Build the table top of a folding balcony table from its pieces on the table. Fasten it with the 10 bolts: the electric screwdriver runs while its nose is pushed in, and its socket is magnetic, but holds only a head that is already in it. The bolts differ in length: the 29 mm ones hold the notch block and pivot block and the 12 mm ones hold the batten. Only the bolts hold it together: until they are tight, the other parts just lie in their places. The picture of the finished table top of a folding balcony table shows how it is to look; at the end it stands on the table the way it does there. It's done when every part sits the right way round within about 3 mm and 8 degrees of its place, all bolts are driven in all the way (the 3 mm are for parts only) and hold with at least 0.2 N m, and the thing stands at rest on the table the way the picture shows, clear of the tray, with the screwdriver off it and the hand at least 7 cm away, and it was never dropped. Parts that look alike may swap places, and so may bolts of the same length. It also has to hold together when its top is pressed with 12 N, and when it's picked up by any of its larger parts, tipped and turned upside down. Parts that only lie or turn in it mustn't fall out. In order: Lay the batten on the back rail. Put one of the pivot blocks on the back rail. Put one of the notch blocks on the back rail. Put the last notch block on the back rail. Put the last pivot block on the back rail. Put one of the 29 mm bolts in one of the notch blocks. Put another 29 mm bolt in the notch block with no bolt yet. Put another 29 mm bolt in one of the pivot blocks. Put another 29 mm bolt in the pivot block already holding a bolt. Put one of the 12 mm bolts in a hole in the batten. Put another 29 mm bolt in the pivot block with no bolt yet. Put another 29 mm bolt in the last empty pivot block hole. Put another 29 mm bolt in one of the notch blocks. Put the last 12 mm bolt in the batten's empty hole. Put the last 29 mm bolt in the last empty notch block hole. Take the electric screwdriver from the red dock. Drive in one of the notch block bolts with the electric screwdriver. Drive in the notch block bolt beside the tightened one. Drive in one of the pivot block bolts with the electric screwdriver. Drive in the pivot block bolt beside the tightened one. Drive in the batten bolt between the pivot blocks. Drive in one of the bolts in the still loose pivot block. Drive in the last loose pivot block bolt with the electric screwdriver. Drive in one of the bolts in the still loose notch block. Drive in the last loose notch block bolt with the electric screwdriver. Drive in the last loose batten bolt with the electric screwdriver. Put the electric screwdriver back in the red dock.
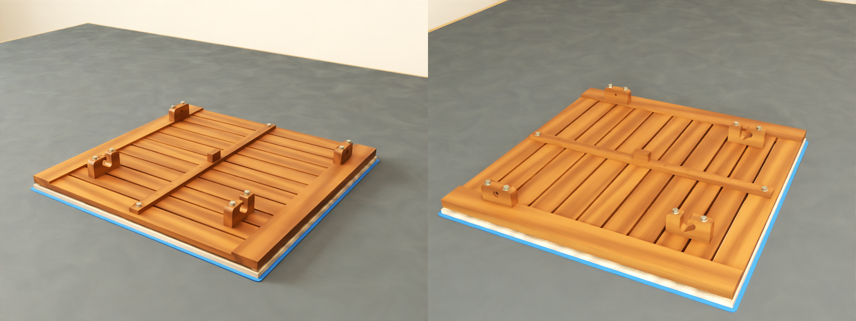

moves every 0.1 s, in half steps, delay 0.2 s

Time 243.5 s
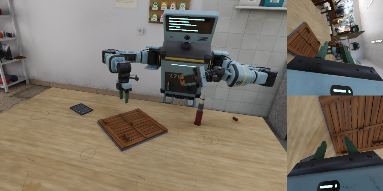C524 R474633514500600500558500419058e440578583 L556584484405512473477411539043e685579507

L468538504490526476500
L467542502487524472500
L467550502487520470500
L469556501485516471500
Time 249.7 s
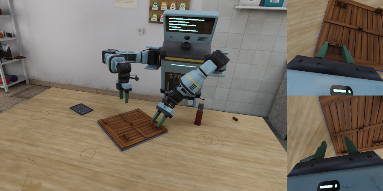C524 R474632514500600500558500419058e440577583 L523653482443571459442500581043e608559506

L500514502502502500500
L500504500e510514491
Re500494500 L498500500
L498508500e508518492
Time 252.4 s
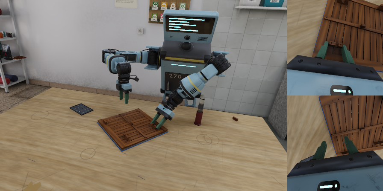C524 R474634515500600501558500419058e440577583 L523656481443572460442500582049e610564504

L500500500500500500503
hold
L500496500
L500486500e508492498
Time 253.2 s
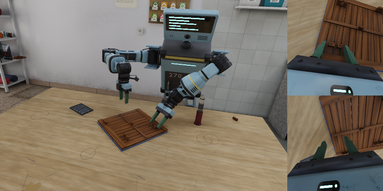C524 R474633514500600501558500419058e440576583 L523653481443571459442500582058e611562504

L498480499
hold
hold
hold
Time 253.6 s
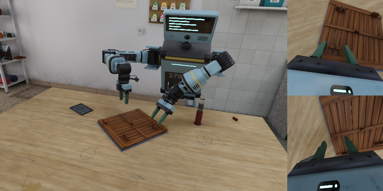C524 R474634515501600501558500419058e440578583 L523646481443572460442500582058e614559504

hold
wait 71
E500507
E500526
E500550
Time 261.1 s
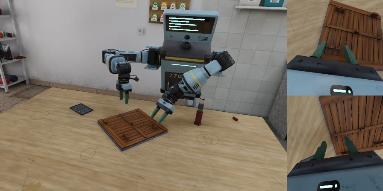C524 R474634515500600501558500419058e440578583 L523646481443572460442500582058e614559504

E500563
E500554
hold
hold
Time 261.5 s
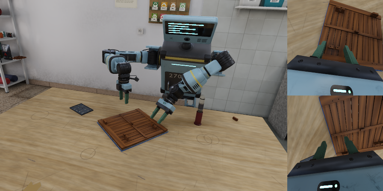C524 R474634515500600501558500419058e440578583 L523646481443572460442500582058e614559504

hold
hold
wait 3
B497501500
B487504500
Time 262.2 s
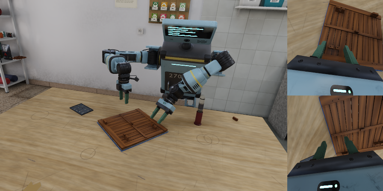C524 R474634515500600501558500419058e440578583 L523646481443572460442500582058e614559504

B473509500
L504494507 B460514499
B451517499
B447518500
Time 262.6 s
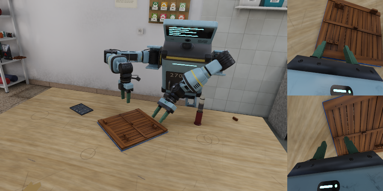C524 R479634524501600501558501419058e446578592 L528647491443572460442500582058e620559513

B449518500
B457515499
B468511499
B482506500
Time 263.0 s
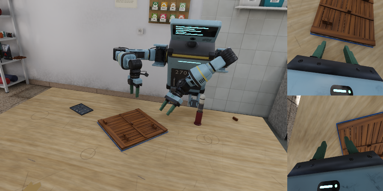C524 R491633542500600501558500418058e456578608 L540646509443571460442500582058e630559528

hold
hold
hold
hold
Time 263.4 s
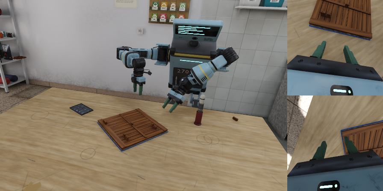C524 R494634548500600501558500418058e461578616 L544646515443572460442500582058e635559536

hold
hold
hold
hold
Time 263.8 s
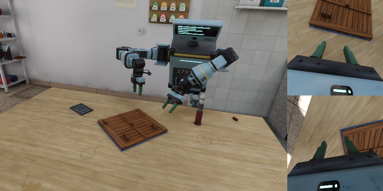C524 R494633548500600501558500418058e461578616 L544646514443572460442500582058e635559536

hold
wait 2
L500498500
L503488503
L511480510502504501500
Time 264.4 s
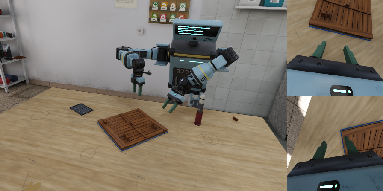C524 R494634548500600501558500418058e461578616 L544646515443572460442500582058e635558536

L526484521508512508500
L539494534515520513500
L552500543520524516500
L555500548520526516500
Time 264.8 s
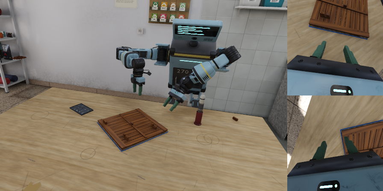C524 R494634548501600501558500418058e461578616 L547643518438571466447494585058e645557534

L559502549521528511500
L563502548522530507500
L564502542523530503500
L563502538522528499500
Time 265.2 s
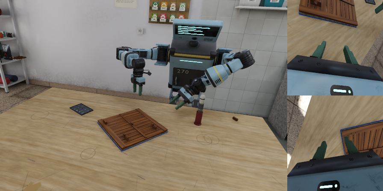C524 R495634548501600501558500418058e461578616 L558643527428568487464478591058e660560531

L564502536523528492500
L565502531521528487500
L564502528519528483500e490454517
L565504523518526479500e508480508
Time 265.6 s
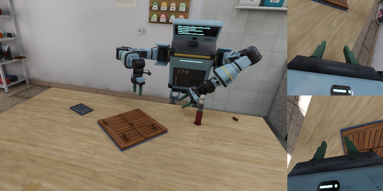C524 R495634548501600501558500418058e461578616 L572644536428568515483463591058e667553533

L570506518514522474500e518492506
L575508513511520469500e520494505
L572506509510518467500e514492505
L569504504508516465500e503490503
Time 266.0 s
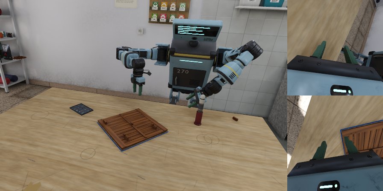C524 R495634548500600501558501418058e461578616 L589645542446576538494452588058e670547536

L568504500506514464500e501490504
L569502498504512464500e501492504
L568504492501510463500e499494504
L567504486499508463500e498496500
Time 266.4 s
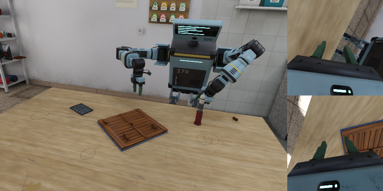C524 R494634548500600501558500418058e461578616 L604646543472584547492449586058e672545537

L566502484499506461500e498498500
L566500482497506462503e496498501
L567502480495504462500e498502499
L568498475493502463497e500502498
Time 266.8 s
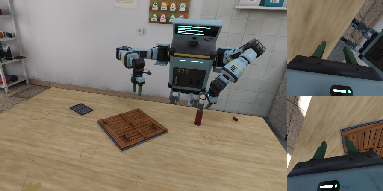C524 R494634548500600501558501418058e461578616 L619647540498588548482453586058e672545537

L570500473493502463500e501506498
L569500469491502463500e503510495
L566498466489500464500e503512495
L563498464489500464500e503514495
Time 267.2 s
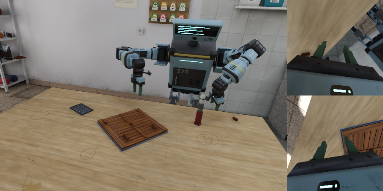C524 R494634548500600501558501418058e461577616 L634647535524587543472463589055e673546536

L566498466487500464500e505516495
L566496467488498466503e509516494
L566498467488498466500e509518494
L562498466486498468497e509520494
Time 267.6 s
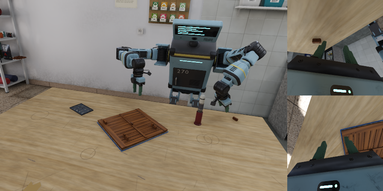C524 R494633548501600501558500418058e461577616 L648646527546581536464480591055e675550535

L553502471487498472500e509522494
L542504477490498478500
L524512488495500487500e504522493
L507516494
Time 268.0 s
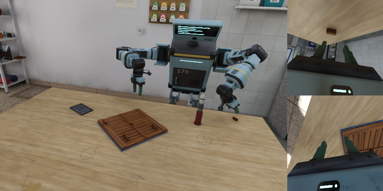C524 R494634548500600501558500418058e461578616 L661646521562572530459497591055e676554534

L500514500
hold
hold
hold
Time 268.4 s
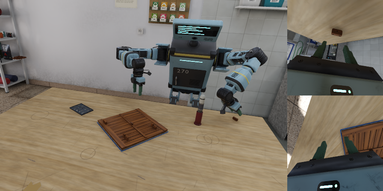C524 R494634548500600501558501418058e461577616 L663649520565570529459500591055e677557533

hold
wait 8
L500504500e506510499
L500512498
L501524498500500500497e507530494
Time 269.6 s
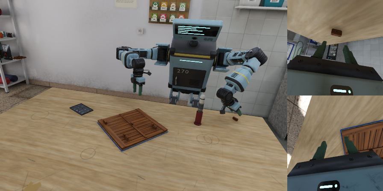C524 R494634548500600501558500418058e461577616 L663649520565570529460500591055e677557533

L500534498e510542491
L500538500500500500497e512548491
L499534496e511544493
L500532500e511542495
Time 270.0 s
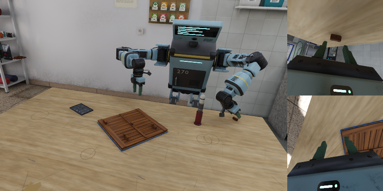C524 R494633547500600501558500418058e461577616 L663655519565570529460500591049e679565531

Re500498500 L500522500
L500512500e506520499
hold
L502504501502500500503
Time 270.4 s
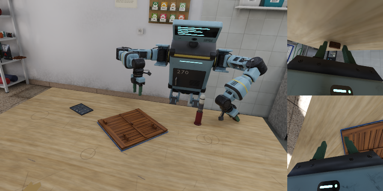C524 R494633547500600501558500418058e461578616 L663660519565570528460500591049e681572531

L500498498500500500500
L500500500500500500475
hold
hold
hold
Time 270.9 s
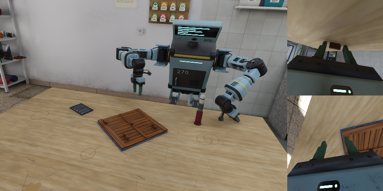C524 R494634548500600501558500418058e461578616 L663661519565570529460500592052e681573531

hold
hold
hold
hold
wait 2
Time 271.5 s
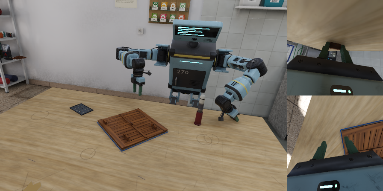C524 R494634548500600501558500418058e461578616 L663661519565570529460500592035e681573531

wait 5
L498498500
L500488500e511500503
Re500500500 L500474500499502502500e526500506
L501472498495506512500
L502478500493512520500
L499476494491514529500
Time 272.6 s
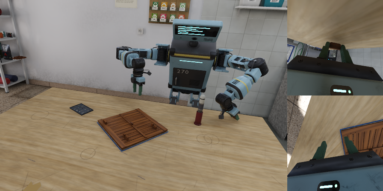C524 R494634548501600501558501418058e461578616 L663657519563573526462500592035e686572532

L501484498491514531500e575498531
L503484497489516531500
L503486497491516531500
L501488498493516532500
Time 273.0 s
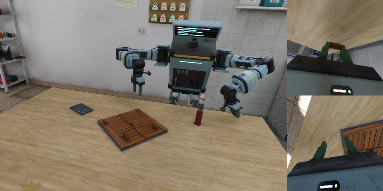C524 R494634548501600501558501418058e461578616 L663653518547587514473500596035e701569539

L500492498493516532500
L500496498493516532500
L500496498495516532500
L500500498496516534500
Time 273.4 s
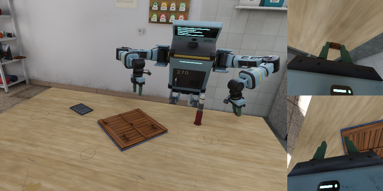C524 R494634548501600501558500418058e461578616 L663650518529596505483500599035e712569545

L498502499496516534500
L498502500498516533500
L499502502500516533500
L500500502500516533500
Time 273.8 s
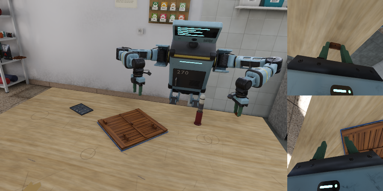C524 R494634548501600501558500418058e461578616 L663650518504600500496500600035e724573555

L500500502502516534500
L500502502504516534500
L500504502504516532500
L501508504504516532500e516508525
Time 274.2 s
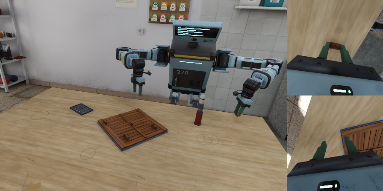C524 R495634548501600501558500418058e461578616 L663650518476597503510500600035e733579567

L499510504504516534500
L501512504506516534500
L503514505508516533500
L503512505508516531500
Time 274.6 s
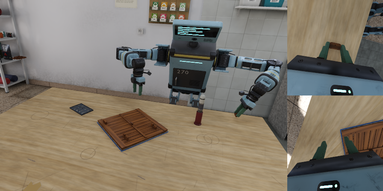C524 R494634548501600501558500418058e461578616 L663652519453588511522500598035e735581571

L501514506509516529500
L501518504508514525500
L500522502505510519500
L500522502503506512500
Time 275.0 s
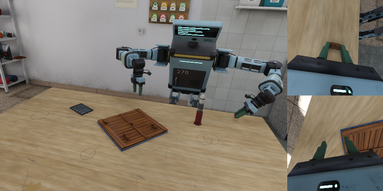C524 R495634548500600501558500418058e461578616 L664655520439576521532500595035e735583570

L500520502
L502512501
hold
hold
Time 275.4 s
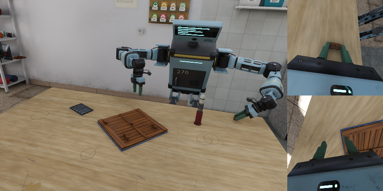C524 R494634548500600501558500418058e461578616 L664659521434571525536500593035e733586567

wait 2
L500502500
L498504499
L498506499
L500506500
L500506500
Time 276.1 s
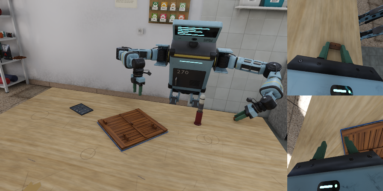C524 R494634548500600501558500418058e461578616 L664660520434571525535500594035e733586567

L500506500
L500500500
hold
hold
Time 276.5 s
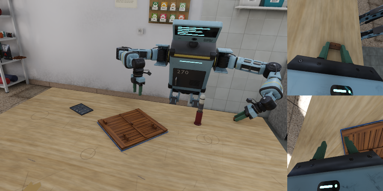C524 R494633548500600501558500418058e461578616 L664660520434571525535501594035e733586567

hold
hold
hold
L500500500500500500516
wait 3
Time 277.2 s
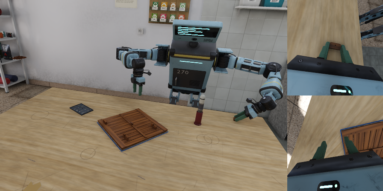C524 R494634548500600501558500418058e461578616 L664660520434571525535500594046e733586567

L500500500500500500503
hold
L500498500
L500492498
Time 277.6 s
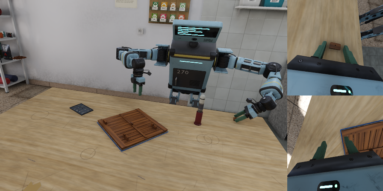C524 R494634548500600501558500418058e461578616 L664660520434571525535500594054e733586567

L500484498
L500476498
L500474500
L500480500
